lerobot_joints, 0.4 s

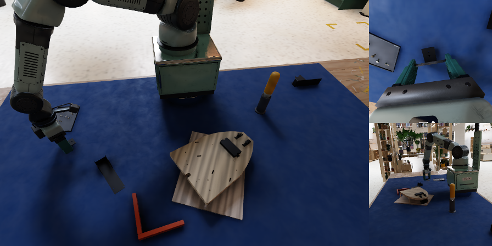R joints 53 61 -11 90 19 31 -19, 261 -489 40, 0 0 -100, 82 57 0, 71. Camera 740 -129 633, -65 12 -75, 16 99 2
{"j1.pos": 52.8, "j2.pos": 61.3, "j3.pos": -10.7, "j4.pos": 90.0, "j5.pos": 18.6, "j6.pos": 30.8, "j7.pos": -18.5, "grip.pos": 76}

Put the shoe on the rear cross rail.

{"j1.pos": 57.7, "j2.pos": 60.1, "j3.pos": -4.2, "j4.pos": 88.8, "j5.pos": 7.0, "j6.pos": 31.5, "j7.pos": -41.1, "grip.pos": 65}
